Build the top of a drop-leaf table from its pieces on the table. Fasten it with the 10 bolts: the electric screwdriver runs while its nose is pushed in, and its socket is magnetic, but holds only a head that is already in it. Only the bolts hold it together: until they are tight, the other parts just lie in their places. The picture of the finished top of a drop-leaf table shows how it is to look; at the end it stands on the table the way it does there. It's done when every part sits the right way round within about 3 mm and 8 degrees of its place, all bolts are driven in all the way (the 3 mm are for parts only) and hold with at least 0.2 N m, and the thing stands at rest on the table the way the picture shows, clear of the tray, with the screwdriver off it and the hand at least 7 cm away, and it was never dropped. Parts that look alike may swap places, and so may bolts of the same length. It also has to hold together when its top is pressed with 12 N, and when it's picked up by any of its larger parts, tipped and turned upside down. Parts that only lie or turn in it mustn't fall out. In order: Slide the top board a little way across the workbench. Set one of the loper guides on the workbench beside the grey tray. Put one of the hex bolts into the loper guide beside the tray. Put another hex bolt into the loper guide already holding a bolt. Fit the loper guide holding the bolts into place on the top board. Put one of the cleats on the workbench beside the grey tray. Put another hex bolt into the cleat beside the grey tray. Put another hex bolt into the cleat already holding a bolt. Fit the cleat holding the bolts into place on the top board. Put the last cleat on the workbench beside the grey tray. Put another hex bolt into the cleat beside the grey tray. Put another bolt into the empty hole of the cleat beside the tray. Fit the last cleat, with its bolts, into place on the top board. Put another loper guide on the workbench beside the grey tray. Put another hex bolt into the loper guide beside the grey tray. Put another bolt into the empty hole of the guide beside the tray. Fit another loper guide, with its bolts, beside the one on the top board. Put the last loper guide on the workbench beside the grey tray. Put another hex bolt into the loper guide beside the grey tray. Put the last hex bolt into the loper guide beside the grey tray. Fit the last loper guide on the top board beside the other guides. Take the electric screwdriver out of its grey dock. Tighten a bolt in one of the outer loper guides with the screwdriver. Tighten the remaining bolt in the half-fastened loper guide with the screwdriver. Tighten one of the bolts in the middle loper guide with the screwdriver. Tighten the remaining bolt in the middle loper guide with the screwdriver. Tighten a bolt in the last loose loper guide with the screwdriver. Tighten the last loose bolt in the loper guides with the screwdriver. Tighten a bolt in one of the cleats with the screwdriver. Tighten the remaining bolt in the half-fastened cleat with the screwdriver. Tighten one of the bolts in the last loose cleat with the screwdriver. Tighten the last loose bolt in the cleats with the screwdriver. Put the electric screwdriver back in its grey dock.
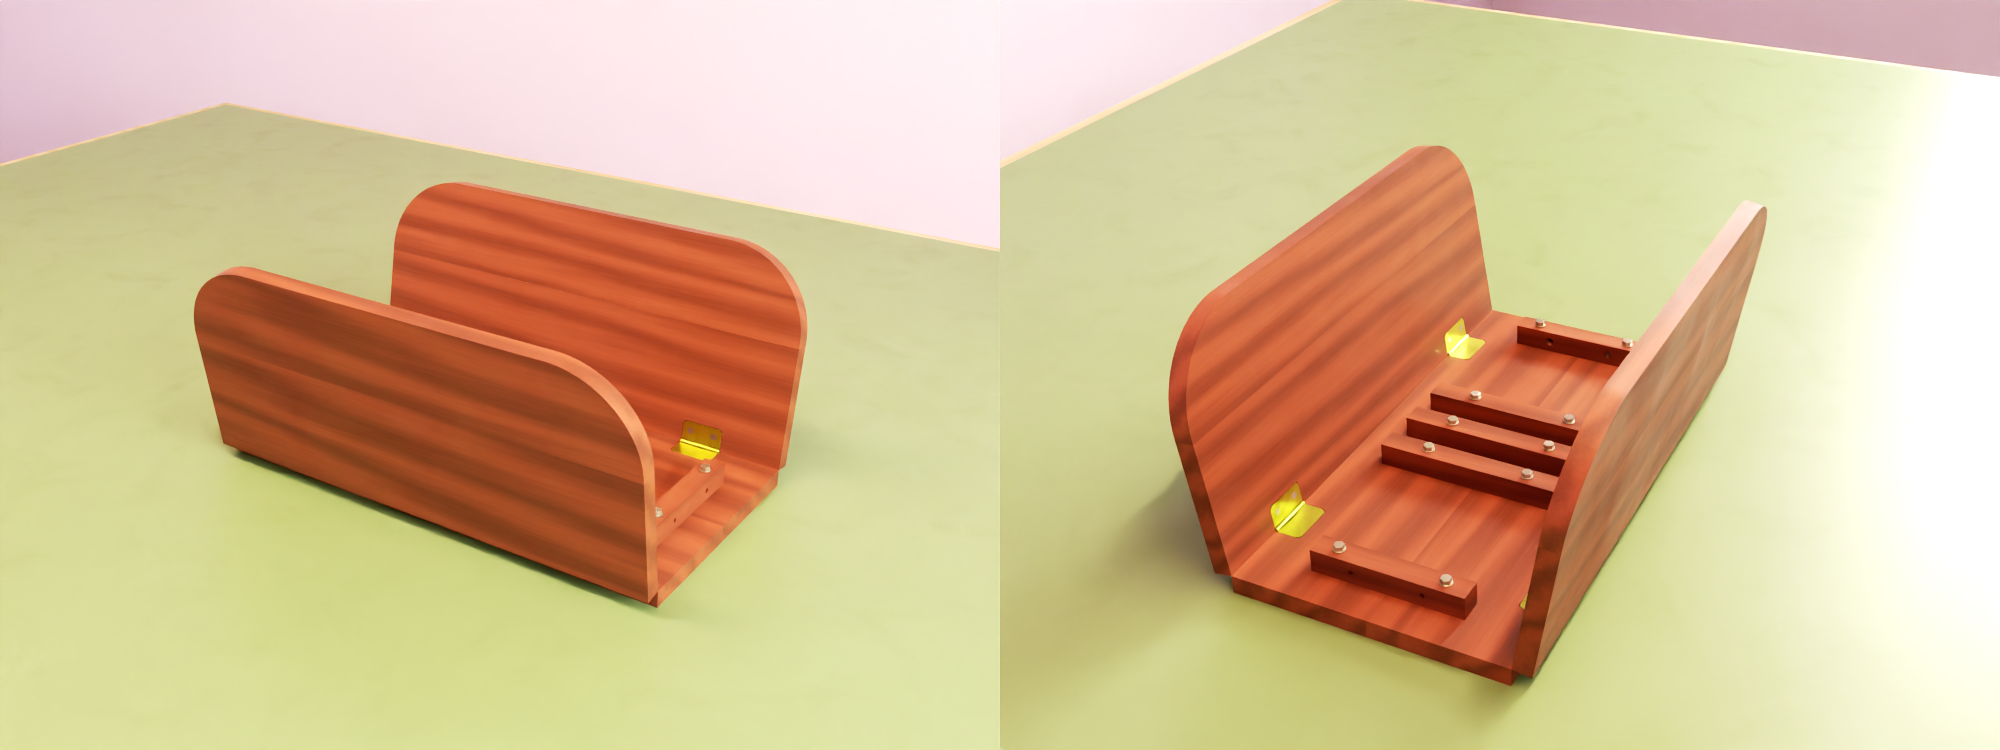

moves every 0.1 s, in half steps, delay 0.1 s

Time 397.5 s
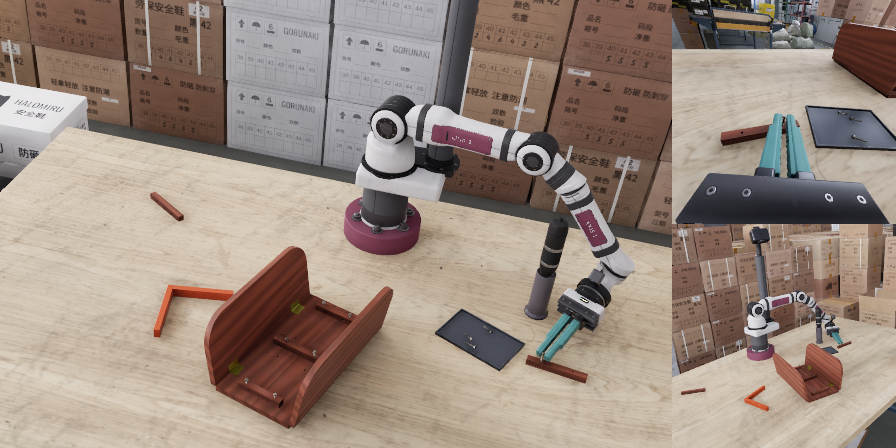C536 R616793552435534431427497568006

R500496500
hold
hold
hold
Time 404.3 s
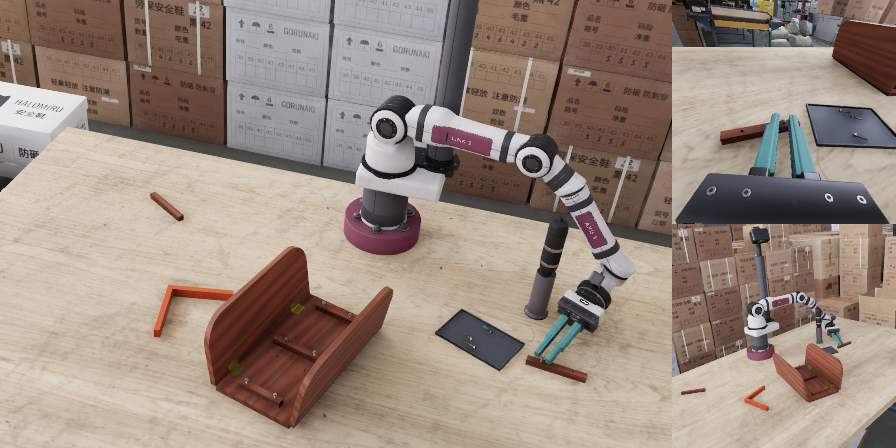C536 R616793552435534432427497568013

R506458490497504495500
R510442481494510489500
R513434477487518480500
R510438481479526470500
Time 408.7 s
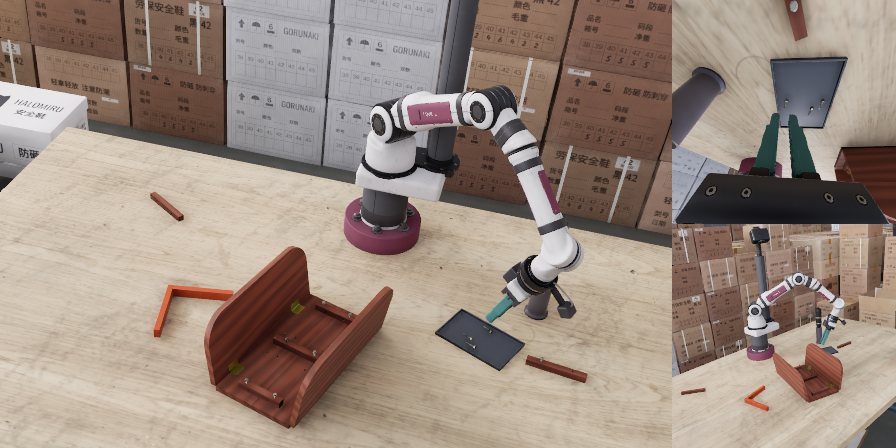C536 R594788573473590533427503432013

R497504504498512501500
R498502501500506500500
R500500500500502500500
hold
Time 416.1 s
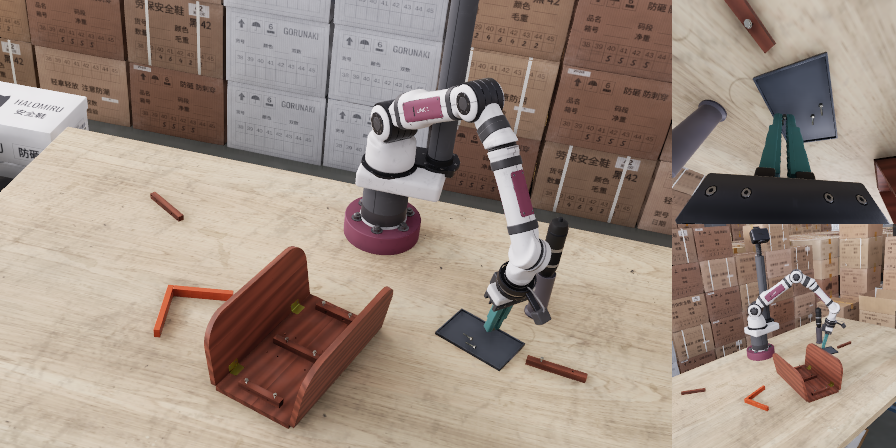C536 R595793571497596529411510455006

R535482472497464452500
R536484474494464451500
R536484474492464452500
R538486473491466453500
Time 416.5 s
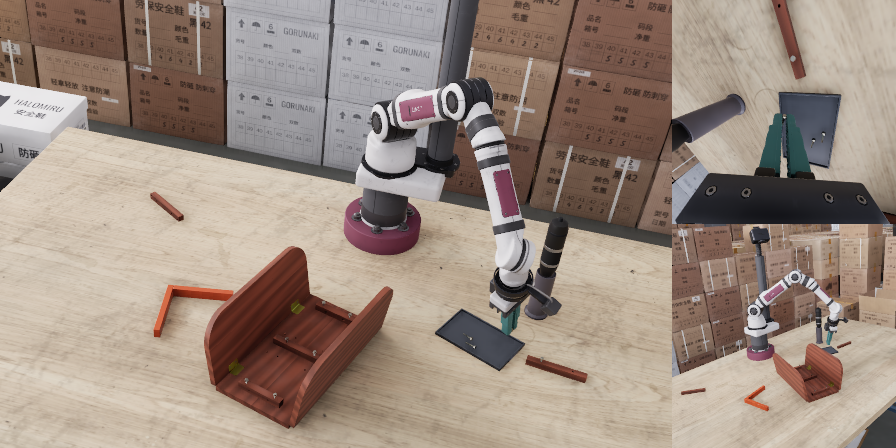C536 R603789566521593529433535434006

R538488473488466452500
R537488471485468451500
R538488473482468450500
R538490473481470451500
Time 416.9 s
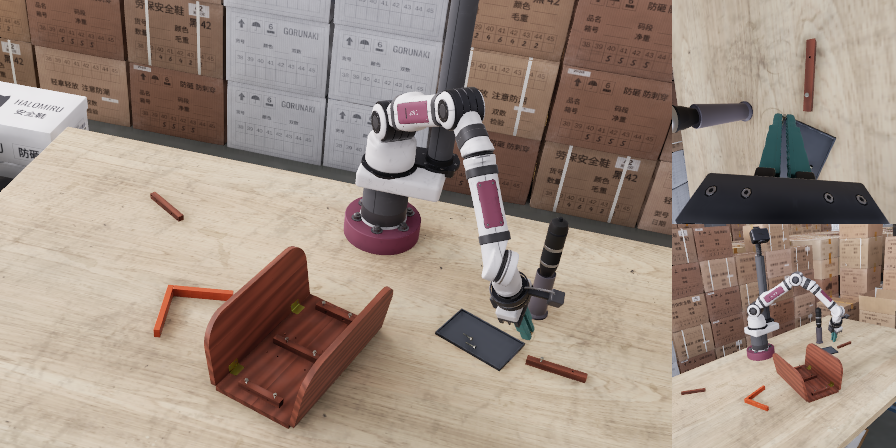C536 R611787560544585529466546418006

R538492473478470451500
R536492474476472451500
R539494475474474451500
R539496475471476450500
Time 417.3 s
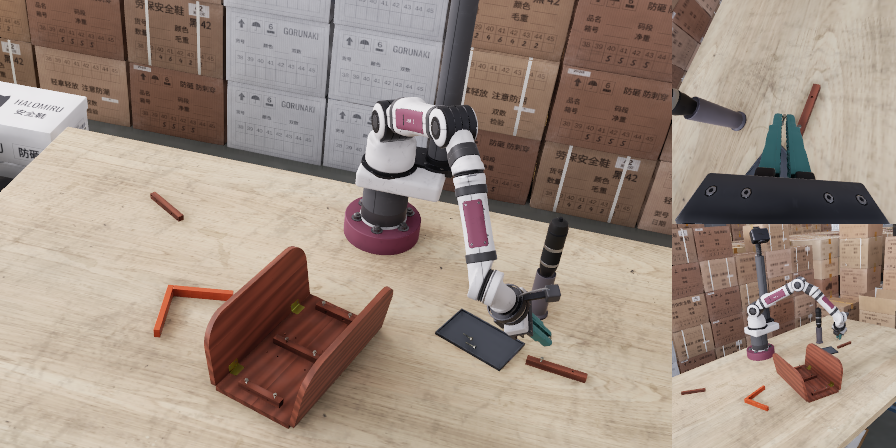C536 R619785554565571529499538407006

R538498473469478451500
R538500473467480452500
R536504474468484453500
R532508479471488459500
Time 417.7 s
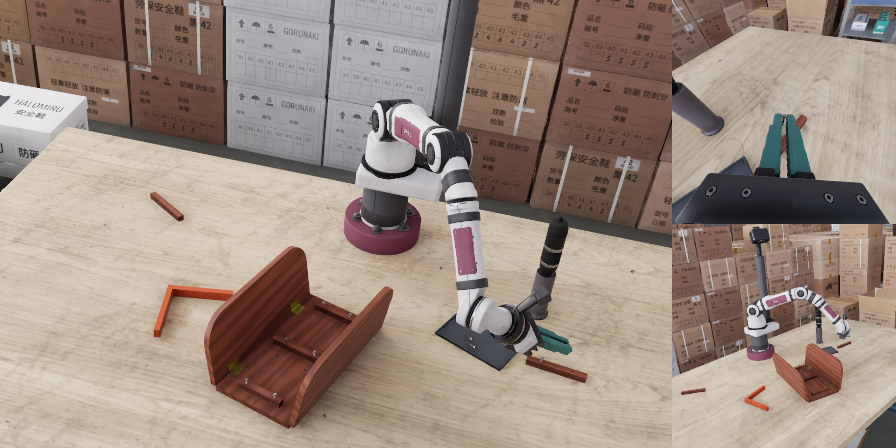C536 R627784548582551527524512404006

R520516487481492474500
R511520494491496487500
R504516498
R500510500
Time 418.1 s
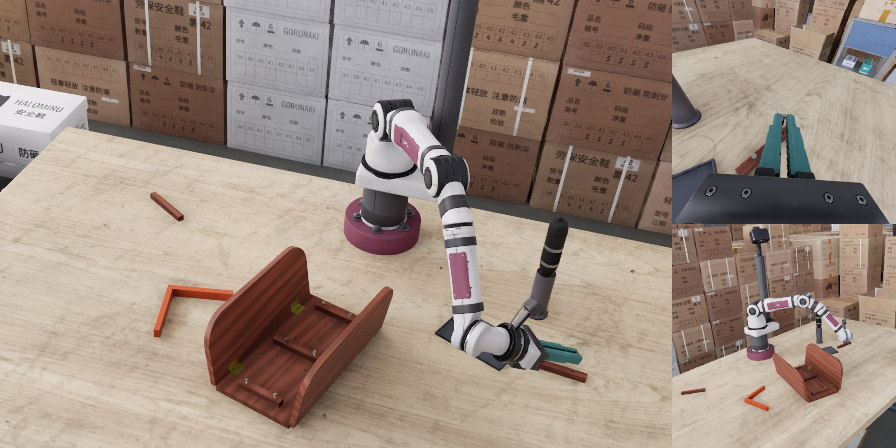C536 R631787545588540526530497405006

hold
hold
hold
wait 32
R501504497497500499500
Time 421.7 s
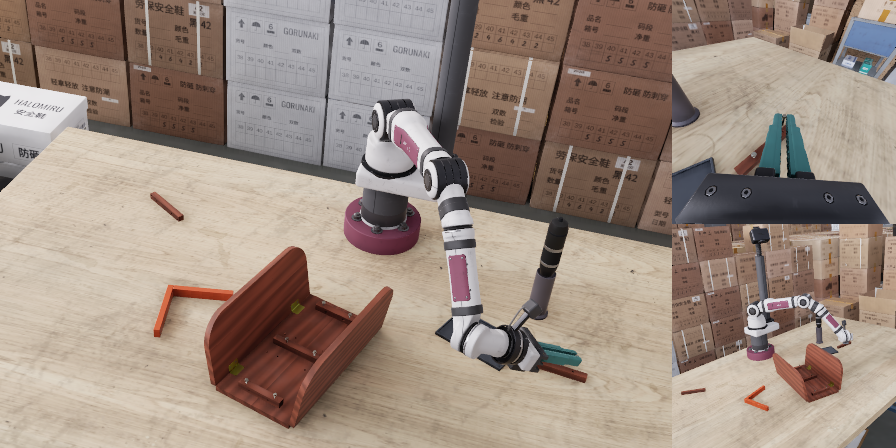C536 R631788546588540526530497405006

R501510497496502500500
R501512497495502498500
R501510497
R501510497497500499500
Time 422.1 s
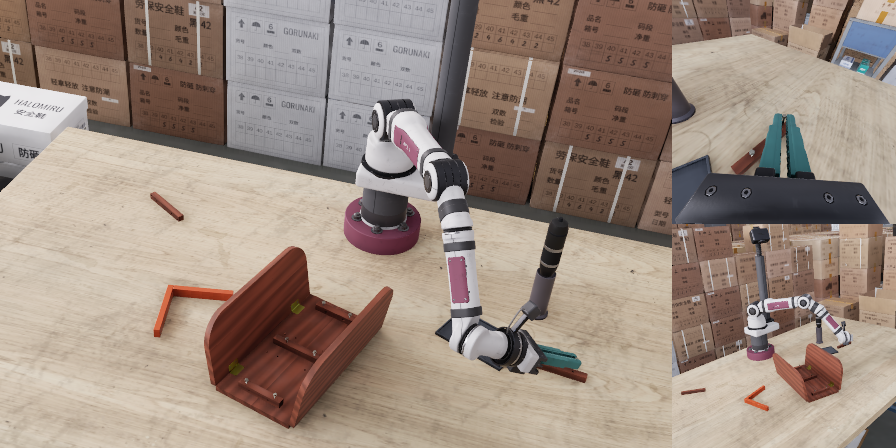C536 R631790545588540524529494405006

R500508500
R500506500498500501500
R497506499
hold
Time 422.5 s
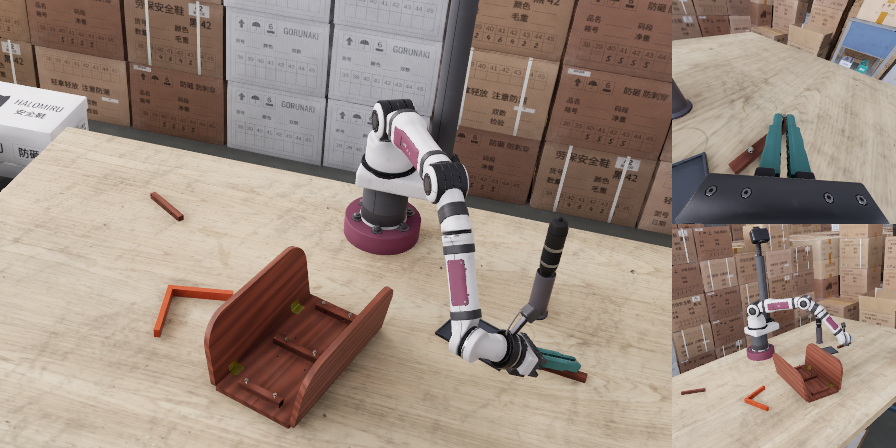C536 R631791545588540524529493405006

R500504500
R502502499
hold
R503500501
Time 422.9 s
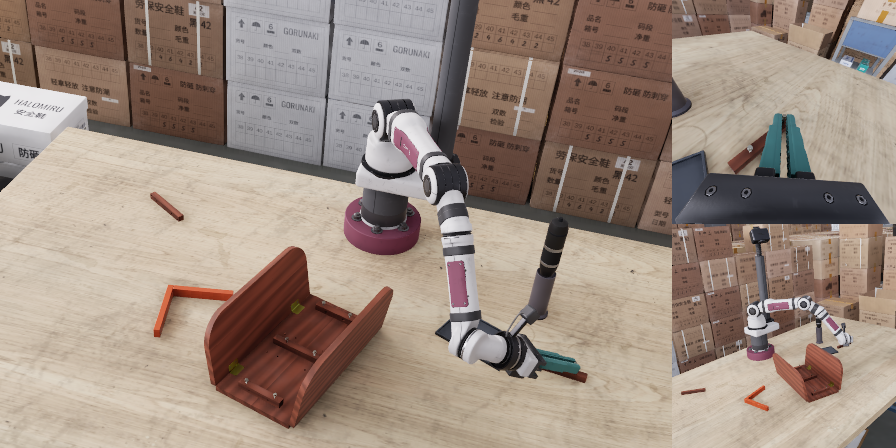C536 R631792545588540524529493405006

hold
R501500502
R499500503
R498502501
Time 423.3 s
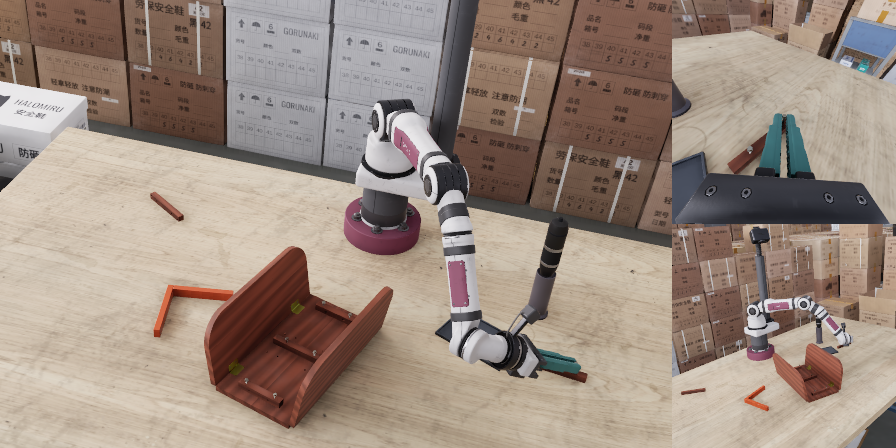C536 R631792545588541524529493405006

R498502501
R497502499
hold
R499502498
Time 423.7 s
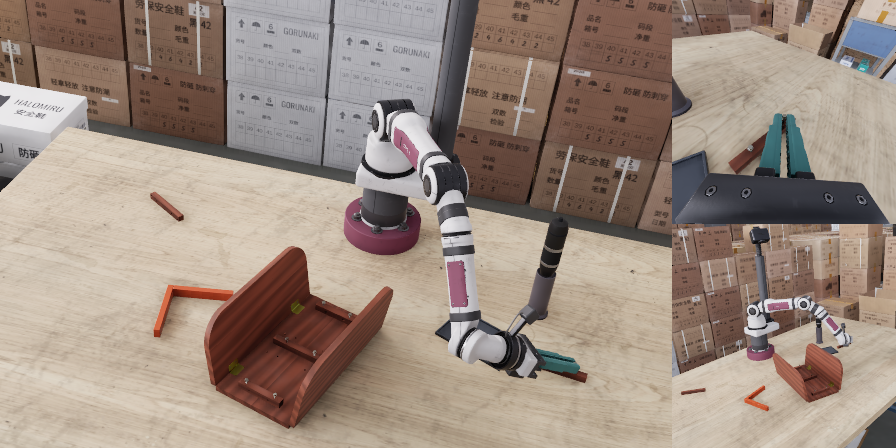C536 R631792545588540524529493405006

R502502499
R502504499
R500506500
hold
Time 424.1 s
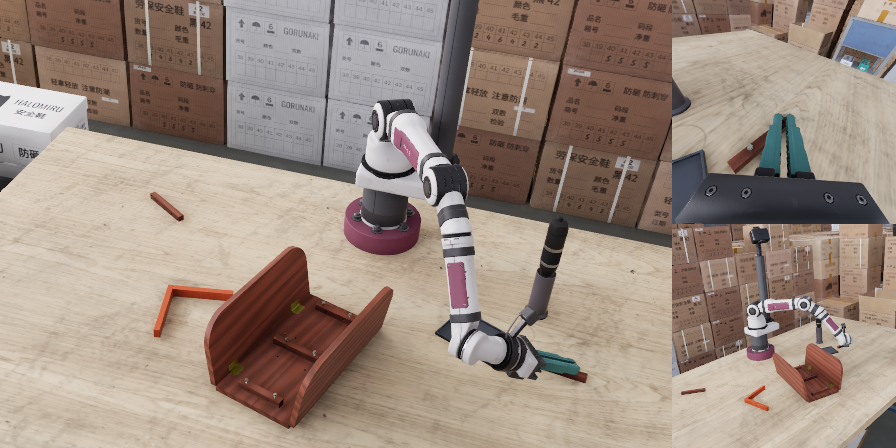C536 R631793545588541524529493405006

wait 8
R500500500500500500515
R500500500500500500507
hold
hold
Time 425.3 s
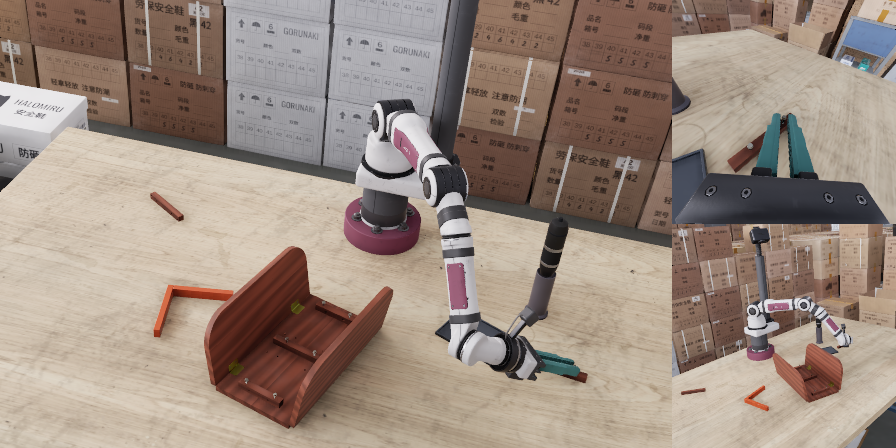C536 R631793545588541524529493405017

hold
R500496500
R500490500
R500480500501500502500
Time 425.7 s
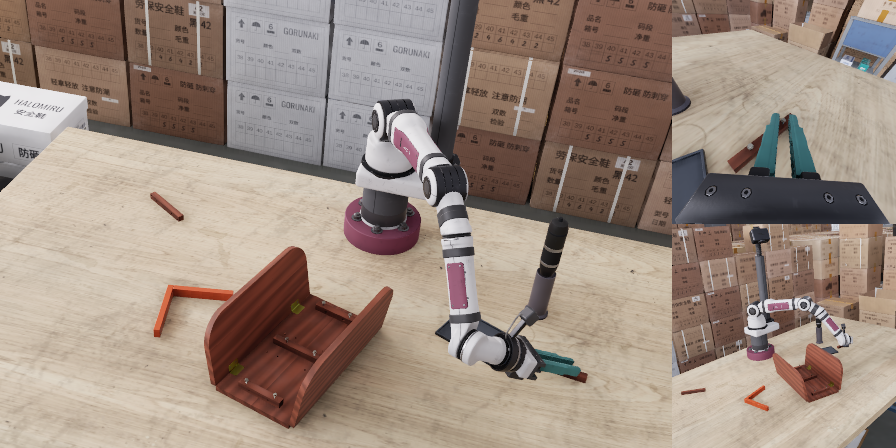C536 R631793545588541524529493405013

R498472501502502508500
R496476502507508526500
R493484504509514543500
R493492504511518551500
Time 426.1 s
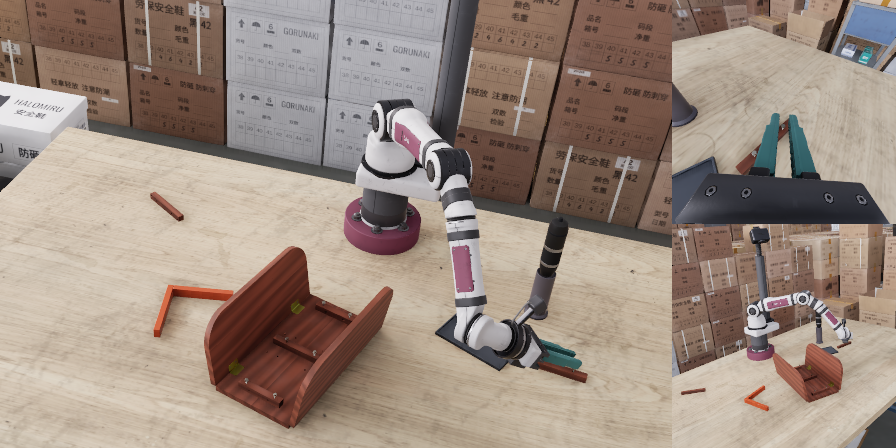C536 R631788545584550522526499403013

R490498503510520553513
R490502503510522552500
R490502503506524549500
R493504504504524546500
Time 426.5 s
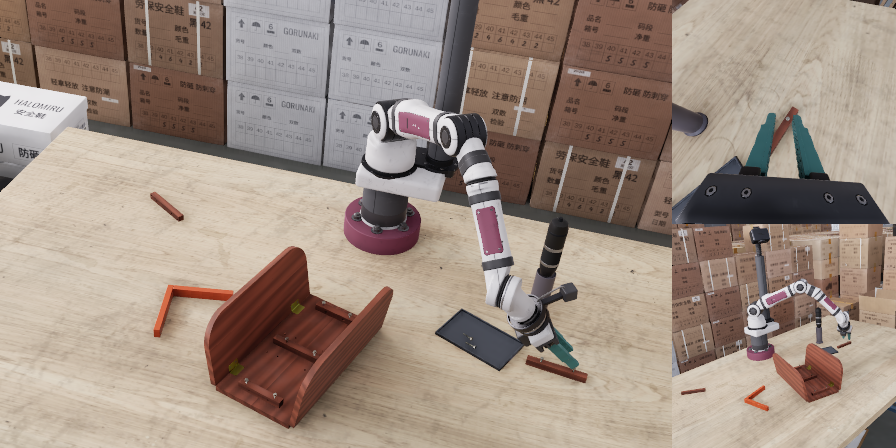C536 R628788546563576515509512401026

R493504504503524544500
R493506504500526543500
R493506504498526542500
R495508503497526540500
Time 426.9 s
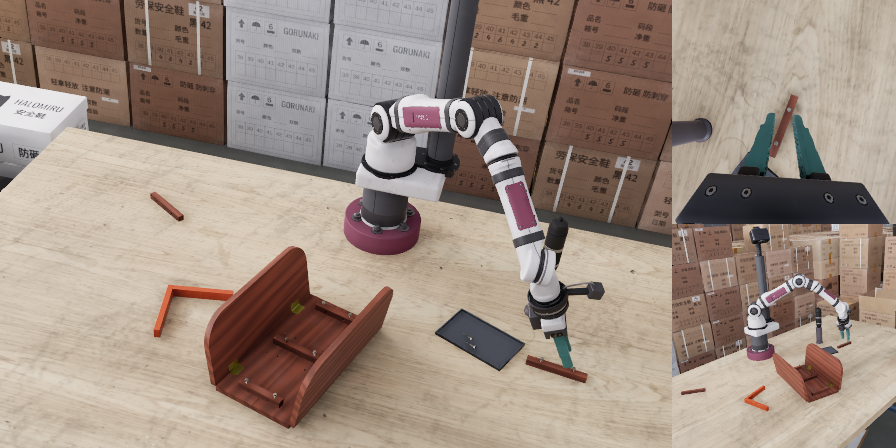C536 R626789547539592507487512402026

R494506501495526537500
R494506501495524532500
R496504502495520525500
R496504502496514518500
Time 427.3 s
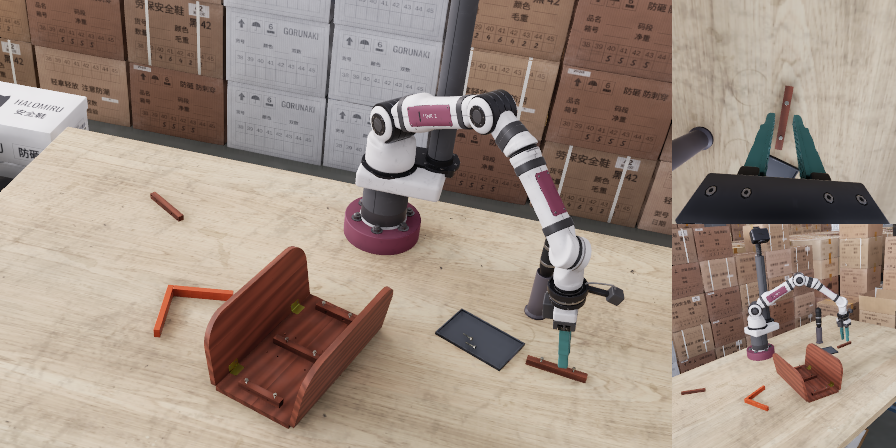C536 R625790547518598499470505405026

R498502501498508513500
hold
R500500500499502503500
hold
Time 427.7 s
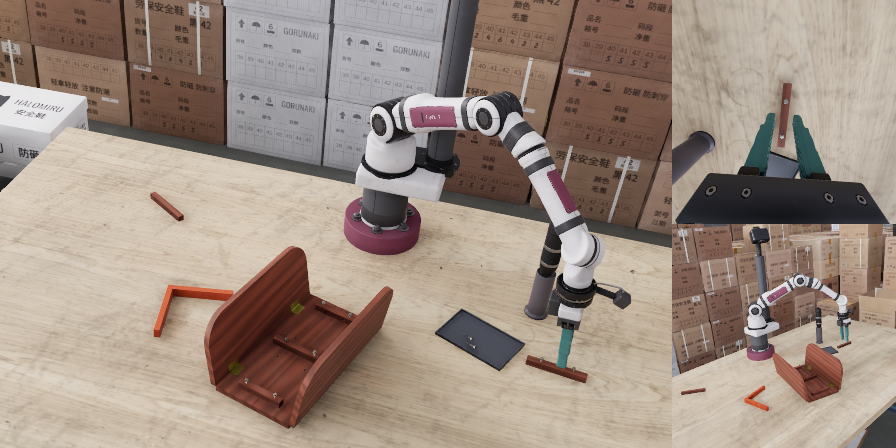C536 R624790547508600497463500407026

hold
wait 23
R498506501
R494516501
R490526503
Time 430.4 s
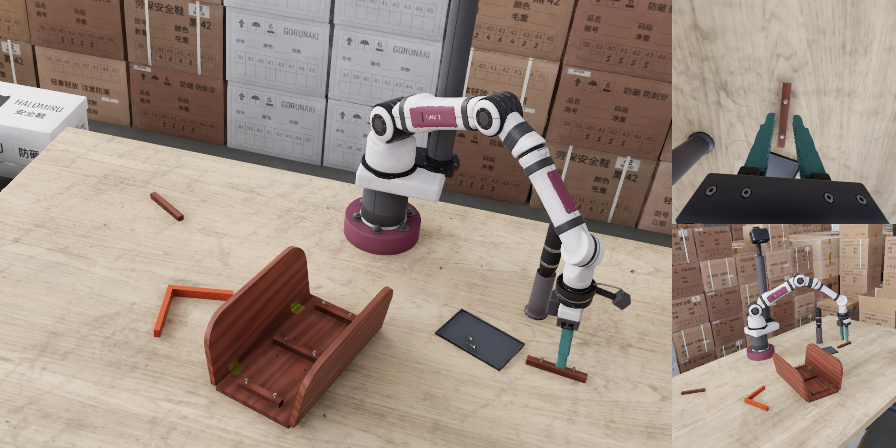C536 R624791547508600496463499407026

R493530504
R496528502
R499522503
R500514500
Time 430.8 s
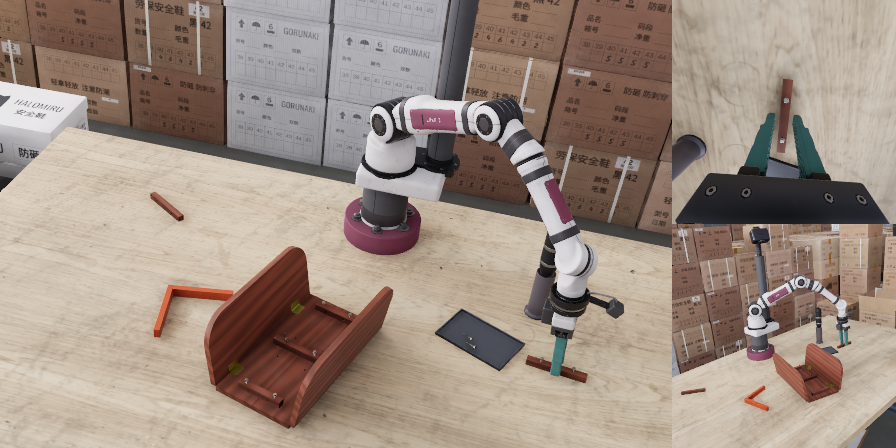C536 R623797548508600496463500407026

hold
hold
R500500500500500500474
hold
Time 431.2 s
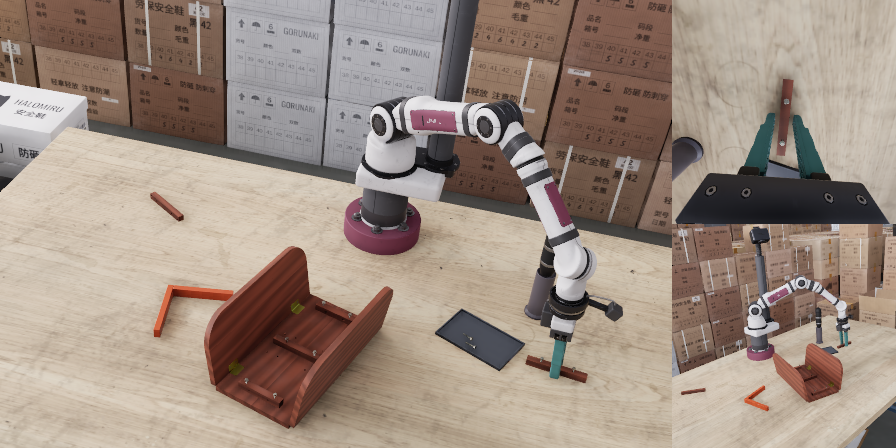C536 R623798548508600496463500407026

hold
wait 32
R500498500
R500492500
R500484500
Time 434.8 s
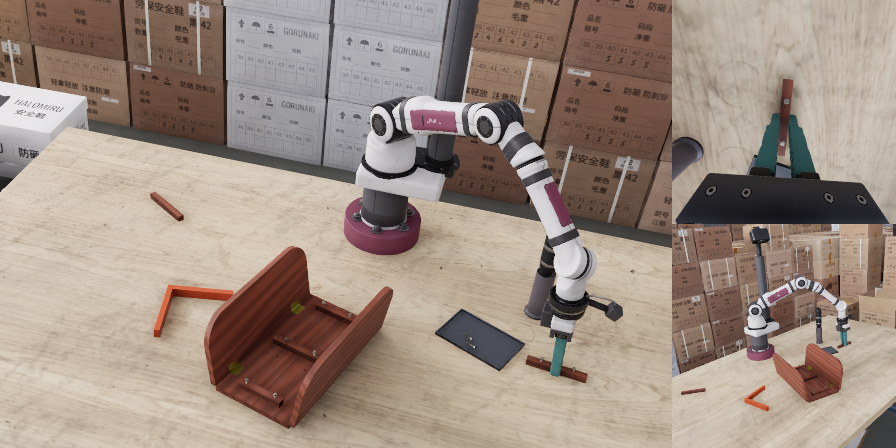C536 R623798548508600496463500407012

R498474501
R489464501
R471454502
R447448503502502499500
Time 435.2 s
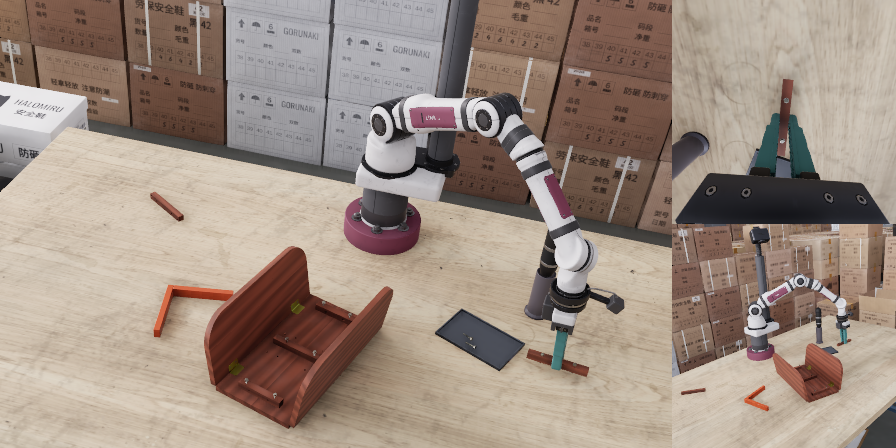C536 R622793548508600496463499407012

R423444505502504499500
R408444506501504502500
R399444507502504504500
R398446505502504504500
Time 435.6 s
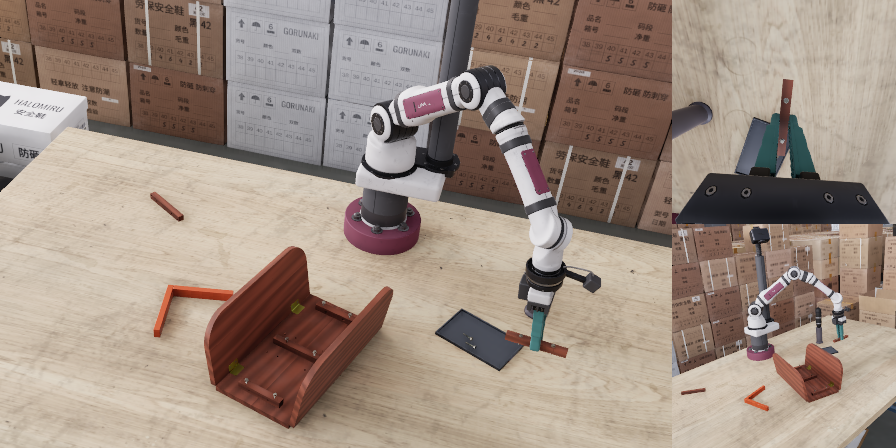C536 R608782549509599496461500408012

R399448507502504504500
R400450508502504504500
R400452508501504502500
R398452509501504502500
